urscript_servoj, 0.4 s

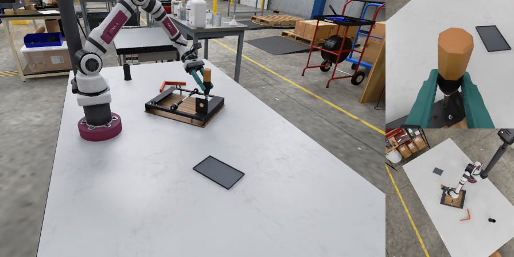R joints -19 40 102 -87 78 -65, 446 -61 167, 22 -80 -56, -96 -27 0, 30. Camera 53 -998 575, 29 81 -52, 94 -33 1
servoj([-0.3280, 0.6928, 1.7722, -1.5208, 1.3599, -1.1322])
rq_move(158)

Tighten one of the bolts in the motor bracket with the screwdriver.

servoj([-0.3271, 0.6769, 1.7689, -1.5139, 1.3694, -1.1582])
rq_move(255)
